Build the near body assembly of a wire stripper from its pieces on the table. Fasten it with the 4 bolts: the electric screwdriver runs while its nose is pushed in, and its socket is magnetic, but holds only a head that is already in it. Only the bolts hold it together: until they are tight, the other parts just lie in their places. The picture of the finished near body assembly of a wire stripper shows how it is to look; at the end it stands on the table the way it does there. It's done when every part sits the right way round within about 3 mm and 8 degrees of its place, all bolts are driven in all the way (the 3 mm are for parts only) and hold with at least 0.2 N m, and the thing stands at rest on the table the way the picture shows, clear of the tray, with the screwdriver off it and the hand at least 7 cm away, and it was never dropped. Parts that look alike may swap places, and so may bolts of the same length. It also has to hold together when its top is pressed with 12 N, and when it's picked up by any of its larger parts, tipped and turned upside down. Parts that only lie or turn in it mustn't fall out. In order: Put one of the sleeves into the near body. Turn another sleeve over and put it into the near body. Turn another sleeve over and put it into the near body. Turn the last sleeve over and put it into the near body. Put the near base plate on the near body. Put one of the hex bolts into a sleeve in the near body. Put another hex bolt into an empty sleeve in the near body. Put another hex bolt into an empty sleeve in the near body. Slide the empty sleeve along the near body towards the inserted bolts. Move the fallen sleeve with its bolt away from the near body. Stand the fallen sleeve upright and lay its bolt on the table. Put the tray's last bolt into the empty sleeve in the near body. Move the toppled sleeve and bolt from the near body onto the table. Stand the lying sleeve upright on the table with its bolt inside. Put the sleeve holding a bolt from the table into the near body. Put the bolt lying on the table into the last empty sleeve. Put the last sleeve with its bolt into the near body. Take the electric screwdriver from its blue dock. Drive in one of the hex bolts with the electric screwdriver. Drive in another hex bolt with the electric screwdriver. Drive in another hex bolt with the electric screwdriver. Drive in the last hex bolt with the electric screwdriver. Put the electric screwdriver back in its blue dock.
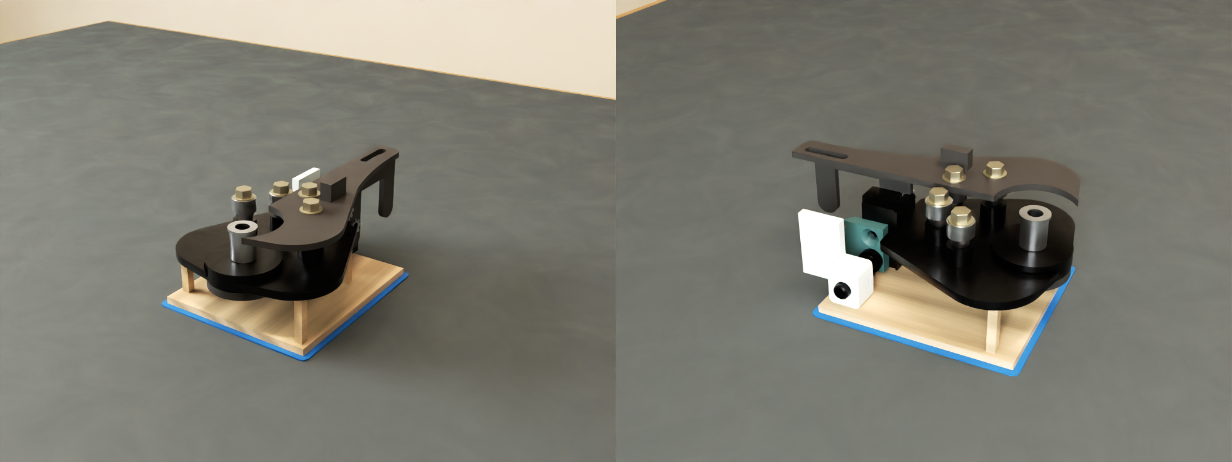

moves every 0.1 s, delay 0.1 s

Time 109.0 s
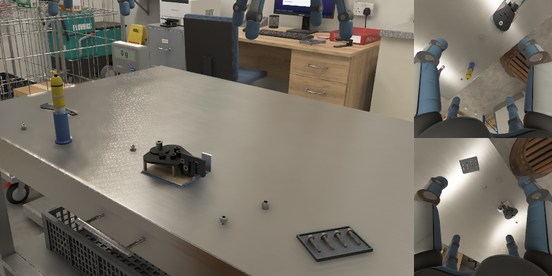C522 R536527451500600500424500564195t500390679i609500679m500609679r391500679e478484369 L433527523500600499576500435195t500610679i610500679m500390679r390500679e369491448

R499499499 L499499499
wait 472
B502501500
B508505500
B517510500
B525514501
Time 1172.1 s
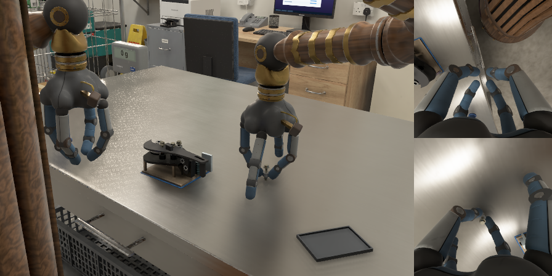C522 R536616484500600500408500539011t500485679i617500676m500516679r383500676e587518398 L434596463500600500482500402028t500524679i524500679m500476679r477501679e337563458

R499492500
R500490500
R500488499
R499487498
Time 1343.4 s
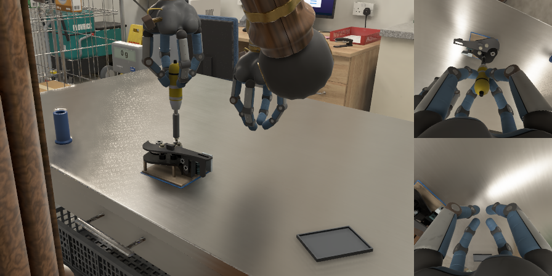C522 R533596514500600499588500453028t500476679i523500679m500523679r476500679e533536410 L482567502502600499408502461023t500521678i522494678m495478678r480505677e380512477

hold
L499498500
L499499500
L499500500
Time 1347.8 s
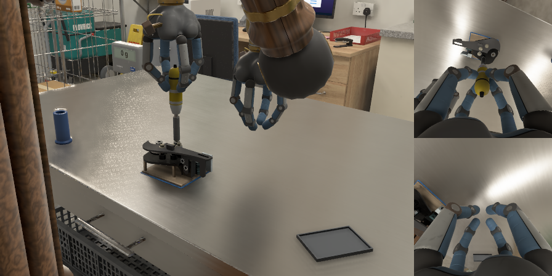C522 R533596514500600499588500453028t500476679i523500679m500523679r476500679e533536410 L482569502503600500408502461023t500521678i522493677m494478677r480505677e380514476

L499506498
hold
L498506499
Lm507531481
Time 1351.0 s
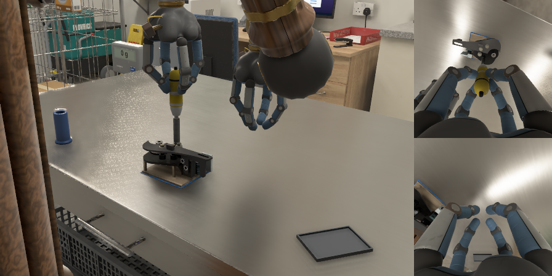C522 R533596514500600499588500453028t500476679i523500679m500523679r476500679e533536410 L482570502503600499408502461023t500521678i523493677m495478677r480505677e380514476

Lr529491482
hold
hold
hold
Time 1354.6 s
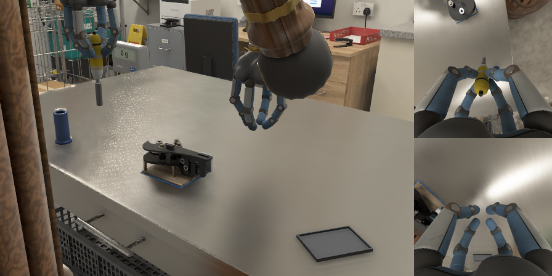C522 R533596514500600499588500453028t500476679i523500679m500523679r476500679e533536410 L426554528502600503483503402023t500521678i523494678m496478678r480505677e334503479

L467498515500483501500t501478486e484500494
L466497516500482501500t501478486e479488500
L465498517500482500500t501478487e478487500
L465499518501482500500t501478487m504531480
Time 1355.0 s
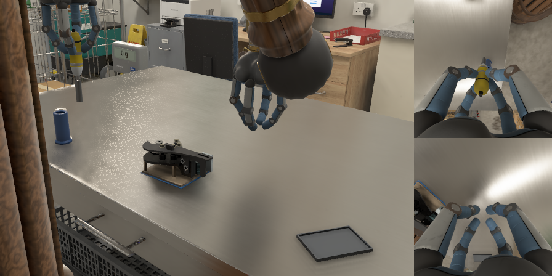C522 R533596514500600499588500453028t500476679i523500679m500523679r476500679e533536410 L412554535501600503510503401023t500521678i523494678m496478678r480505677e324501477

L467500516501483500500t501478487
L470501513500483500500t501478486i465507476
L478507508500488500500t501478486m505531480e494503494
L488513503500495501500t501478486
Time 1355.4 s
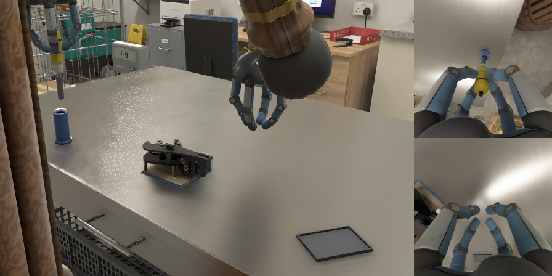C522 R533596514500600499588500453028t500476679i523500679m500523679r476500679e533536410 L399556541501600503533503406023t500521678i523494678m495478678r480505677e319503472

L495510500t501479487
L500503499501500500500t501479487
Lt501479487
L500498498t501479487r527493483
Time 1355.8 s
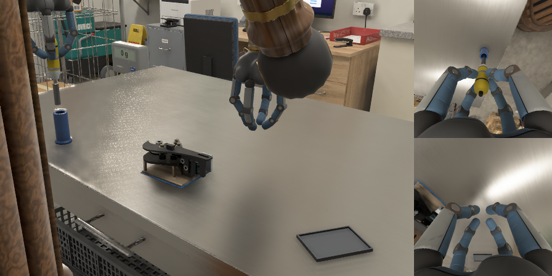C522 R533596514500600499588500453028t500476679i523500679m500523679r476500679e533536410 L398559542500600504534504406023t500521678i523494678m495478678r480505677e319504471

Lt501479487
Lt501479487
Lt501479487
Lt501479487
Lt501479487
Lt501479487
Lt501479487
Lt501479487
Lt501479487
Lt502479487
Lt502479487
Lt502479487r527494483
Lt502479487
Lt502479487
Lt502479487m505531480
Lt502479487
Lt502479487
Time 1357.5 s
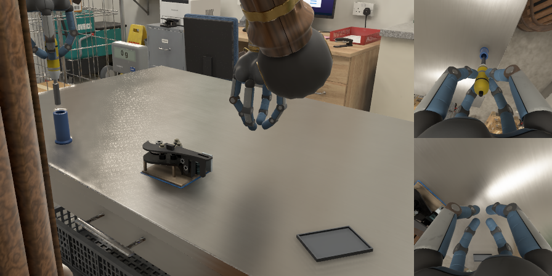C522 R533596514500600499588500453028t500476679i523500679m500523679r476500679e533536410 L398559542500600504534504406023t500521678i523494678m495478678r480505677e319504471

Lt502479487i465507476
Lt502479487
Lt502479487r527493483
Lt502479487
Lt502479487
Lt502479487
Lt502479487
Lt502479487
Lt502479487
Lt502479487
Lt502479487
Lt502479487
Lt502479487
Lt502479487
Lt502479487i464507475
Lt502479487
L500500499t502479487
L501508499500500499500t502479487
L502517498499500499500t502479487
L501525498t502479487e505508497
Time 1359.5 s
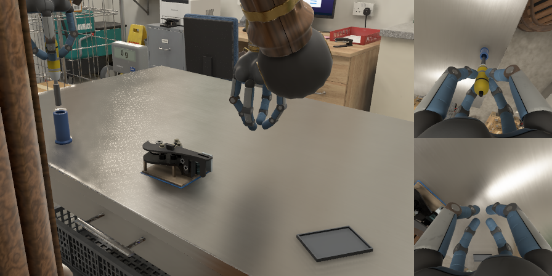C522 R533596514500600499588500453028t500476679i523500679m500523679r476500679e533536410 L398562542501600504534503406023t500521678i523493678m495478678r480505677e320506470

L501530498t502479487m505531480
L500532499t502479487
L500531499t502479487r526493484e506509495
L500525499t502479487
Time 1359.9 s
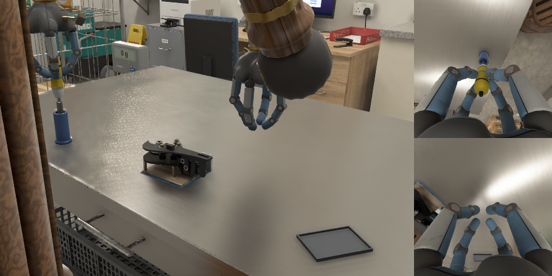C522 R533596514500600499588500453028t500476679i523500679m500523679r476500679e533536410 L399576542501600502534502406023t500521678i523493678m495478678r480505677e322511468

L500518499t502479487
L501513499t502479487
L500508499t502479487i464508475
L500502499t502479487
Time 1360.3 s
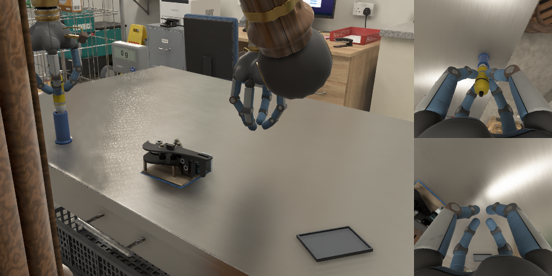C522 R533596514500600499588500453028t500476679i523500679m500523679r476500679e533536410 L399584542501600503534502406023t500521678i522493678m495478678r480505677e323513466

Lt502479487
Lt502479487
L500499499t502479487
Lt502482490i469504480m504527484r523496487
L500500499t501492496i486503493m502512494r510497495
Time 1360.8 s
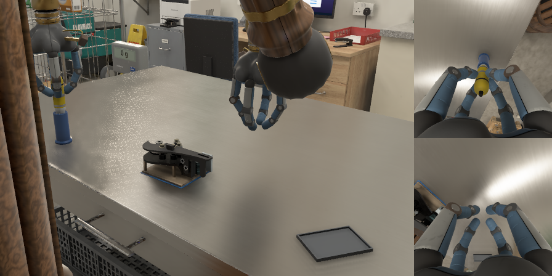C522 R533596514500600499588500453028t500476679i523500679m500523679r476500679e533536410 L399585542501600503534502406023t500521678i522493678m494478678r480505677e323513466

L499500499t500501500i500501500m501500500r500499500
Lt500501500i501501500m501499500r499499500
Lt500501500i502501500m501498500r499499500
Lt500502499i501501499m501498499r498499499
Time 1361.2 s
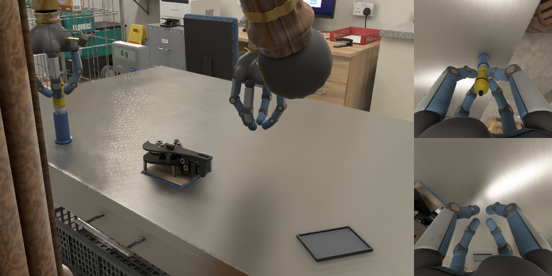C522 R533596514500600499588500453028t500476679i523500679m500523679r476500679e533536410 L399585542501600503534502406028t500523679i525493678m494476678r478506678e323513466

Lt500504499i504501499m501496499r495499499
Lt500512500i511504500m503489500r487496501
Lt500516501i516505501m504485501r482496502
L499493499t500518501i519505501m504482501r480496502
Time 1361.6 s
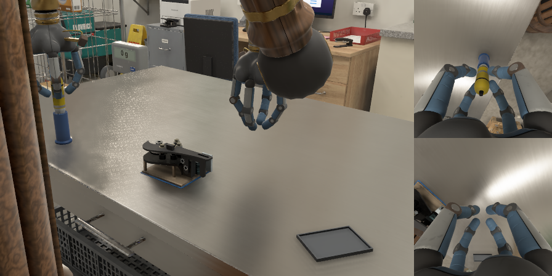C522 R533596514500600499588500453028t500476679i523500679m500523679r476500679e533536410 L399585542501600503534503406048t500534678i534497678m497467678r467503678e323513466

L499484498t500513501i513503501m503486501e498493505
L500469498t500507500r492499500
L500457499
L499459499e496485511
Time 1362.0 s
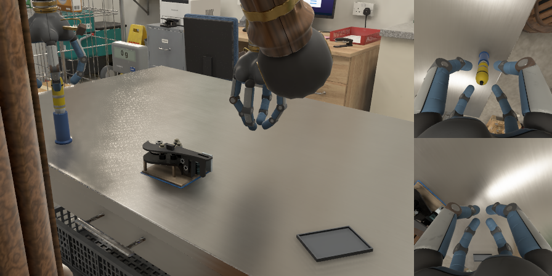C522 R533596514500600499588500453028t500476679i523500679m500523679r476500679e533536410 L398573542501600503534503406074t500547679i546499679m500453679r454501679e321510468

L499469499r499499500
L499483498
L499493499
hold
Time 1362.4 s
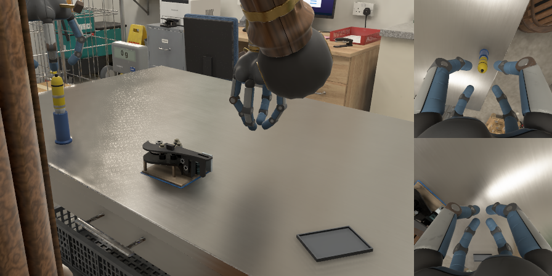C522 R533596514500600499588500453028t500476679i523500679m500523679r476500679e533536410 L398564541501600503534503406074t500547679i547499679m500453679r453500679e320507470

L500499499
hold
hold
hold
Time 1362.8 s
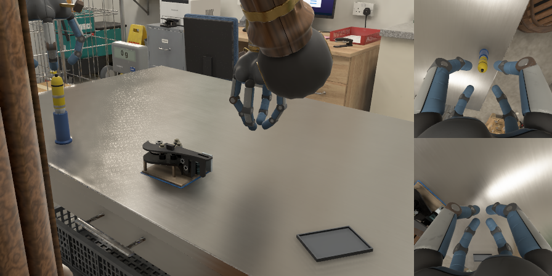C522 R533596514500600499588500453028t500476679i523500679m500523679r476500679e533536410 L398564541501600503534503406074t500547679i547499679m500453679r453500679e320506470

hold
hold
hold
hold
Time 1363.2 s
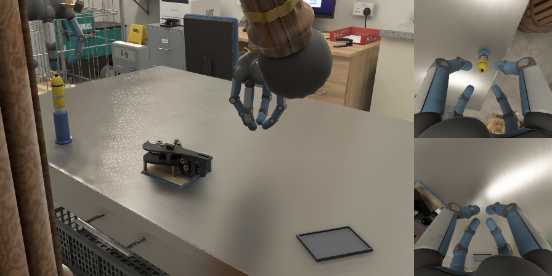C522 R533596514500600499588500453028t500476679i523500679m500523679r476500679e533536410 L398564541501600503534502406074t500547679i547499679m500453679r453500679e320506470

done
